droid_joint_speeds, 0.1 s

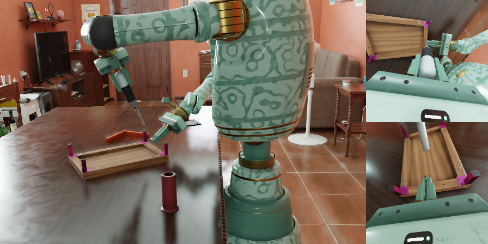R joints 43 31 -94 107 -1 -41 -108, 378 33 58, 50 66 -57, 79 -61 -1, 2. L joints 89 35 -85 93 137 -100 40, 454 105 275, -24 -32 -92, -69 -61 39, 32. Torso joints 370. Base. Camera -227 1250 483, 36 -90 -26, -93 -37 -3

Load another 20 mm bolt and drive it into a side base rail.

[0.10, 0.06, -0.01, 0.18, 0.17, -0.14, -0.01, 1.00, -0.17, 0.16, 0.04, 0.10, -0.03, 0.19, -0.01, 0.80, 0.000, 0.000, 0.000, 0.00]
